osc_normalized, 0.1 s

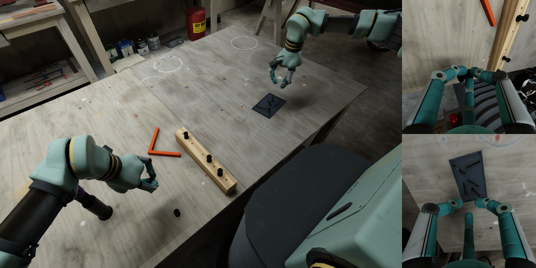R 504 -429 128, 0 1 -100, 82 -58 0, 27, tips 0 -22 146, 19 10 146, -19 11 146. L 446 230 148, 0 -40 -92, 59 -74 32, 9, tips 0 11 146, 12 -6 146, -12 -6 146. Base. Camera 151 245 661, 51 -35 -78, -61 -79 -5

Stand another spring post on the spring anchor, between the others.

[0.000, 0.000, 0.000, 0.000, 0.000, 0.000, 0.61, 0.000, 0.000, 0.000, 0.000, 0.000, 0.000, 0.000, 0.000, 0.000, 0.036, -0.111, -0.020, -0.152, -0.068, -0.082, 1.00, 0.000, 0.000, 0.000, 0.000, 0.000, 0.000, 0.000, 0.000, 0.000, 0.000, 0.000, 0.000]
